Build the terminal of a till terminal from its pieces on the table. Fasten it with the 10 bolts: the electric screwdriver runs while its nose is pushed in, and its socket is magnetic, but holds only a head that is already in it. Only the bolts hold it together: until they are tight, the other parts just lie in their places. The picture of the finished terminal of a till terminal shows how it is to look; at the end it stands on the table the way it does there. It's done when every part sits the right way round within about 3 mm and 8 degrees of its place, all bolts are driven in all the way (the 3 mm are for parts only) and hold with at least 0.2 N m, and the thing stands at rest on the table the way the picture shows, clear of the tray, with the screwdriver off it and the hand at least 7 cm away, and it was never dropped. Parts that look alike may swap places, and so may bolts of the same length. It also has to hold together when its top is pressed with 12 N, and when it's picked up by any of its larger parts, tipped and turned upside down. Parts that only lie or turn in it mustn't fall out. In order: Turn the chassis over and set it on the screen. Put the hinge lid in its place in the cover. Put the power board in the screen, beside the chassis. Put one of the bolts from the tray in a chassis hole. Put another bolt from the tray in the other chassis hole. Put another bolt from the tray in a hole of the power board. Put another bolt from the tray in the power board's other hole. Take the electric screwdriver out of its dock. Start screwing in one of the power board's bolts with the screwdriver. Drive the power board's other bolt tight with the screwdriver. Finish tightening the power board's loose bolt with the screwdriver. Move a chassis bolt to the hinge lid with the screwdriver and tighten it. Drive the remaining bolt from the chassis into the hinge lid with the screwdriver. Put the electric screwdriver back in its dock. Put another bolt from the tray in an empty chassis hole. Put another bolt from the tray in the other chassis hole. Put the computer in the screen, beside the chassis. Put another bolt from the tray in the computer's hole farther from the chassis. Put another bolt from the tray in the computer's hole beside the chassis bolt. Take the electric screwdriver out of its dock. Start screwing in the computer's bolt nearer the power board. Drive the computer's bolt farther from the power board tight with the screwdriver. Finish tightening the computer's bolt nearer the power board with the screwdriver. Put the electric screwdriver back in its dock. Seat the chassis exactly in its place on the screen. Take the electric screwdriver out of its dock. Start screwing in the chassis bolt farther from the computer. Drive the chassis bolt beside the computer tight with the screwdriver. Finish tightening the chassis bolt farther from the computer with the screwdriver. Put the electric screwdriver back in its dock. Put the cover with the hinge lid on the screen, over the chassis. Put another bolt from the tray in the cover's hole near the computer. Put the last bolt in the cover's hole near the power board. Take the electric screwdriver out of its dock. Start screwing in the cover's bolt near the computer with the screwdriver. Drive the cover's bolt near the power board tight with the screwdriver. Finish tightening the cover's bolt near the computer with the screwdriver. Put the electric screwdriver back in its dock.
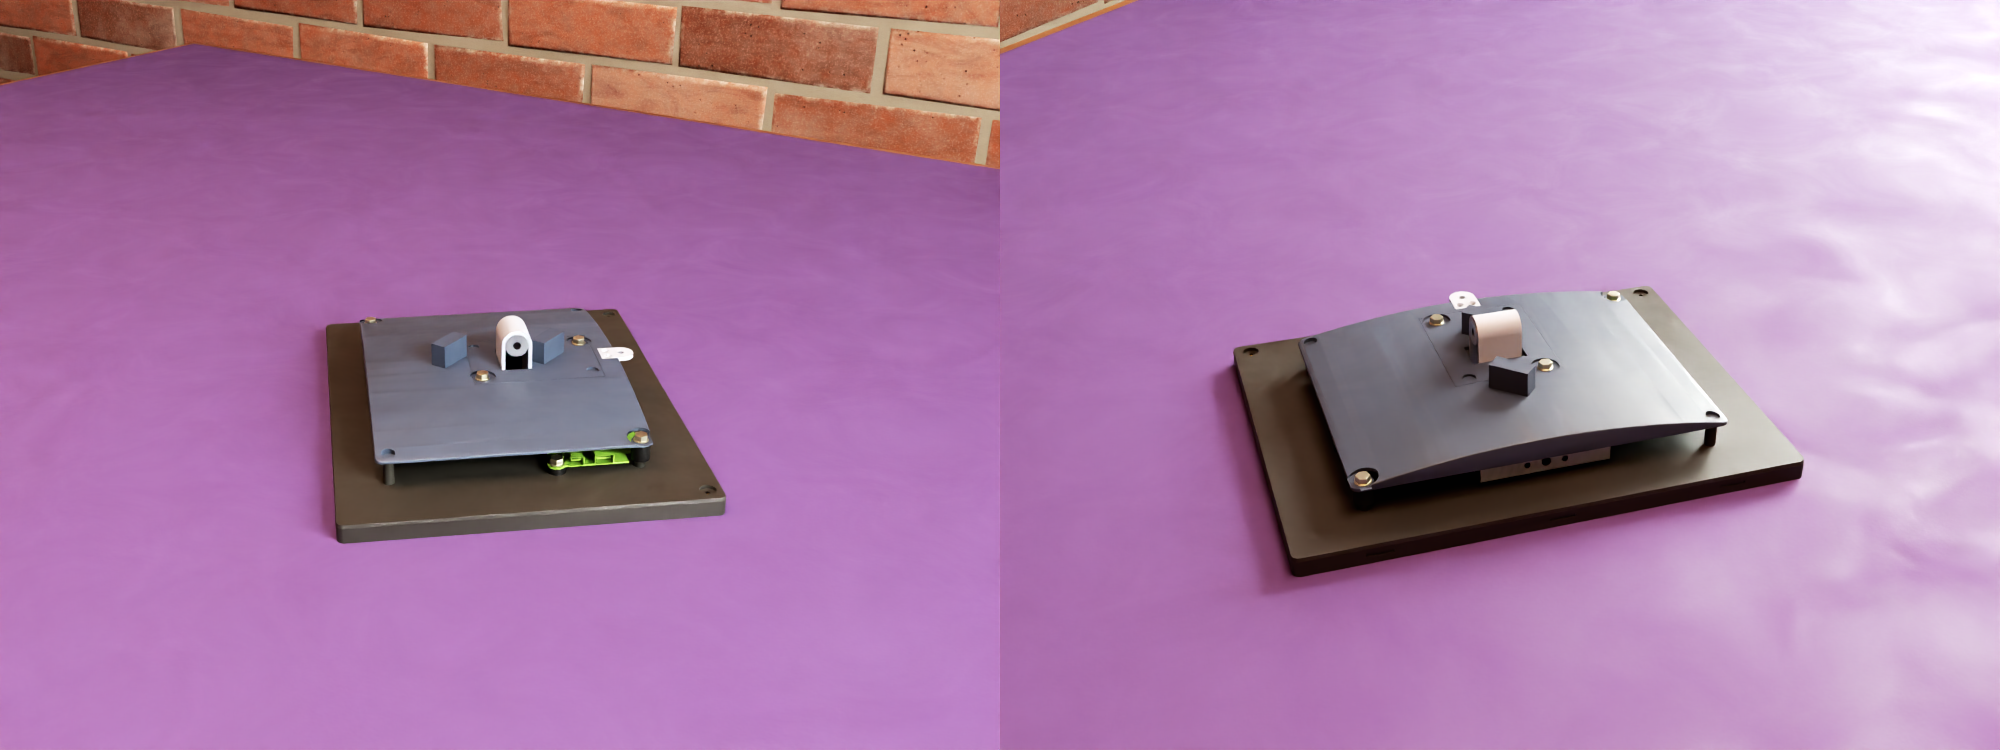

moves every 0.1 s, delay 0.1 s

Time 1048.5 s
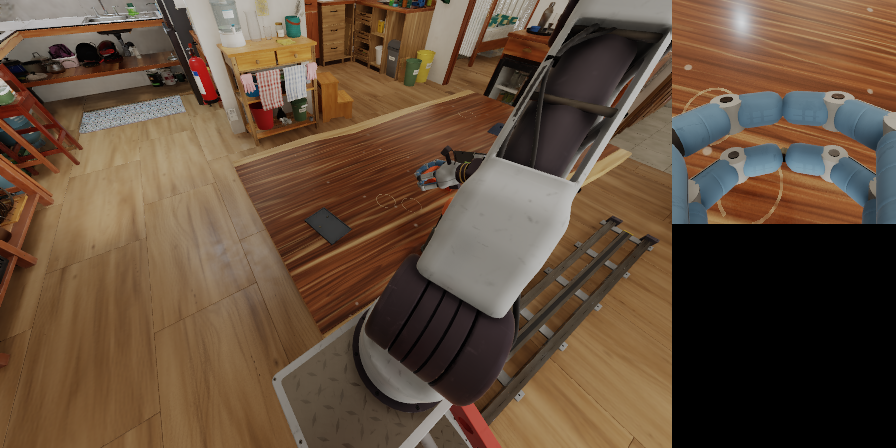C550 R578626417451553569575487564000t519493630i518507630m482508631r482491631e582509341 E466550

R539500520504514504500
R539500520505514504500
R538500519505514503500
R537499518504514503500
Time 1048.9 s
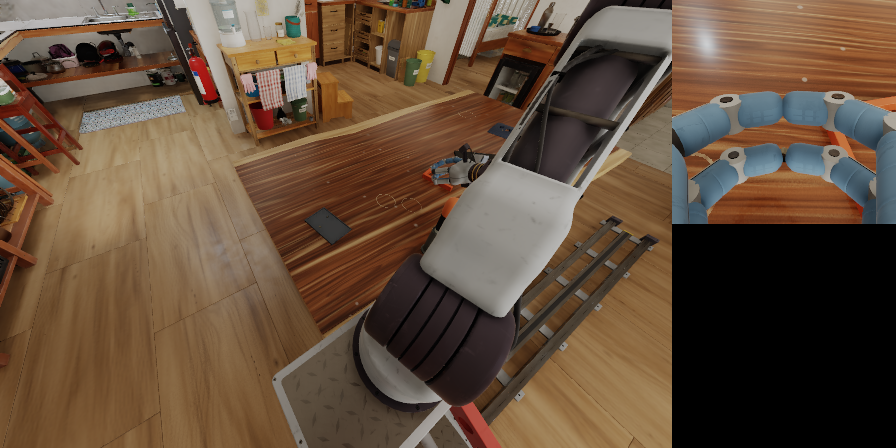C550 R594626425462546580587488548000t519493630i518507630m482508631r482491631e588515341 E466550

R536498518504514503500
R537499518505514503500
R538500518505514503500
R538501518505514503500
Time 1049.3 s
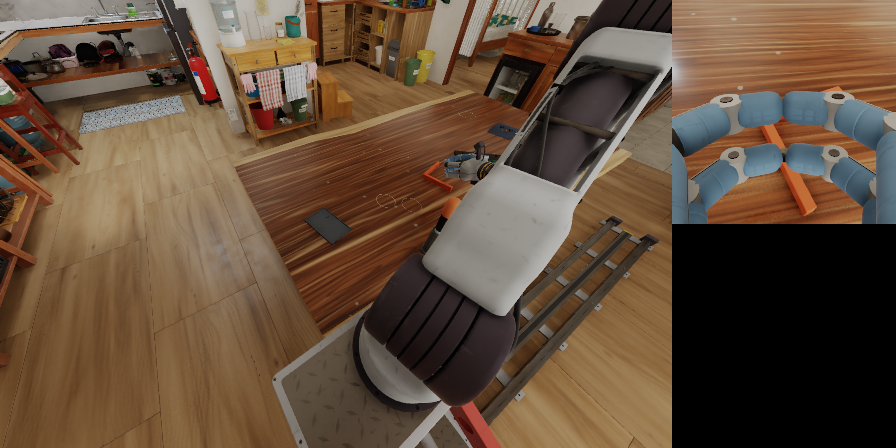C550 R610625433477540589595490529000t519493630i518507630m482508631r482491631e592521342 E466550

R538501518505514502500
R538502518505514502500
R538502518505514502500
R537502518505514502500
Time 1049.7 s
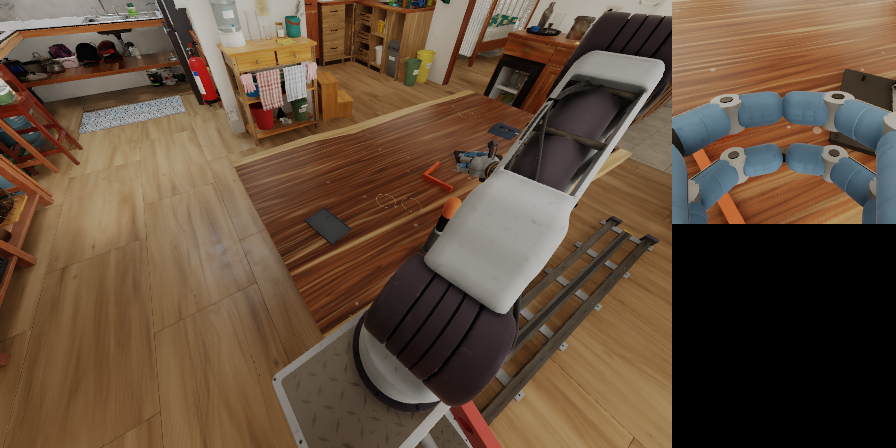C550 R625625440491534594599492512000t519493630i518507630m482508631r482491631e594526344 E466550

R536500519505515502500
R537501518505515502500
R538502517505514502500
R540501518505514502500
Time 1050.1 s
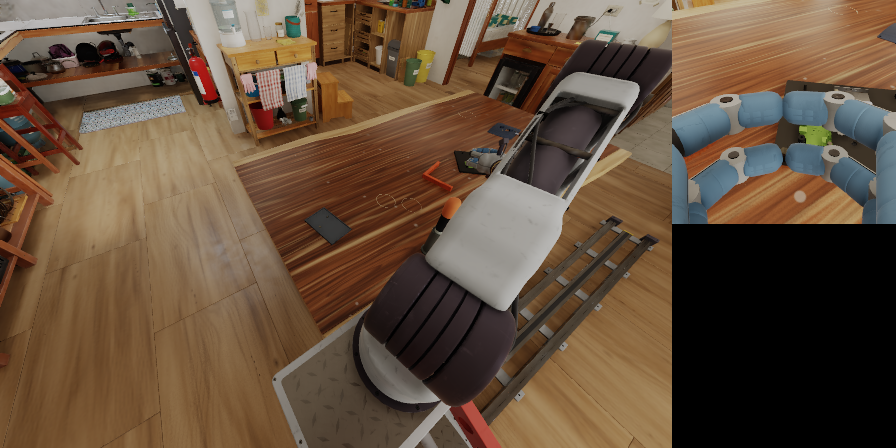C550 R643626449512526596599496489000t519493630i518507630m482508631r482491631e597536347 E466550

R540499519505515501500
R539500520505514501500
R537503519504512501500
R535509518503510501500
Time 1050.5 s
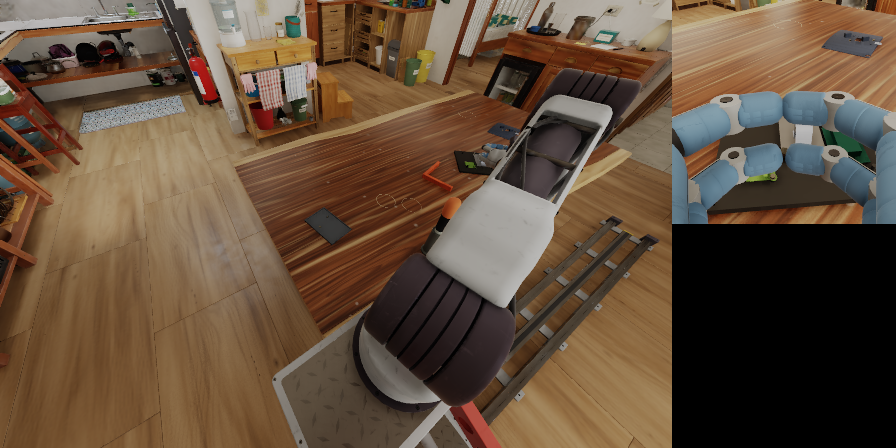C550 R659626455528520594596499472000t519493630i518507630m482508631r482491631e598544350 E466550

R532514518502508500500
R526522515
R519527511501502499500
R512526506
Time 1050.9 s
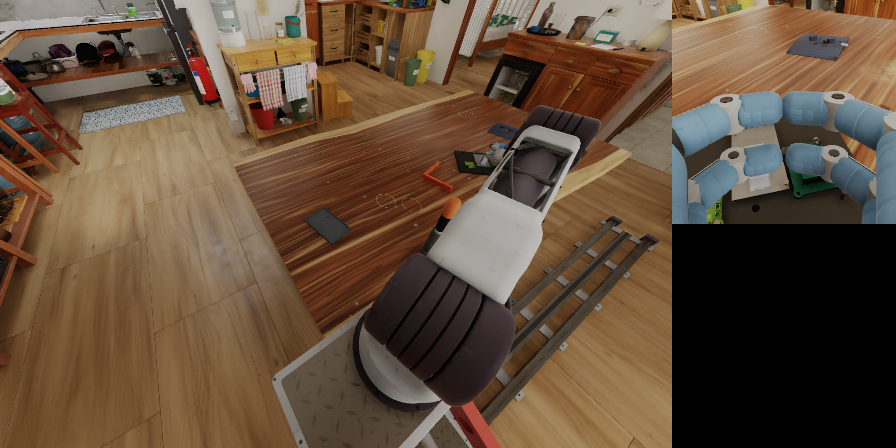C550 R673633463537518591592501462000t519493630i518507630m482508631r482491631e600565352 E466550

R505520504
R501513501
R499510501
R499505500
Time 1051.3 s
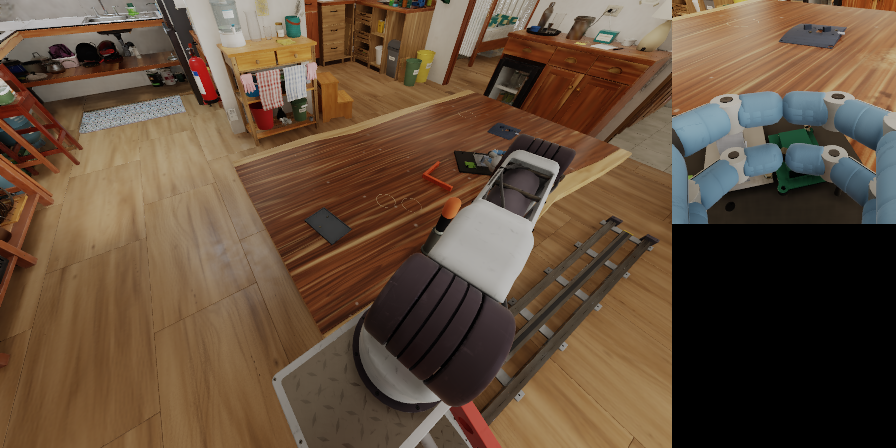C550 R676640464538517591592500461000t519493630i518507630m482508631r482491631e600573352 E466550

hold
R500501500
hold
hold
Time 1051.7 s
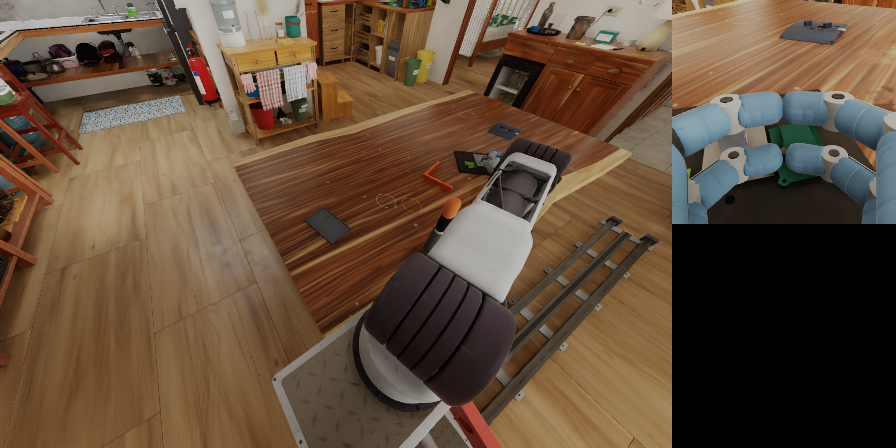C550 R675641464538517591592500461000t519493630i518507630m482508631r482491631e600574352 E466550

hold
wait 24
R499500499501500499500
R499500498501500498500
hold
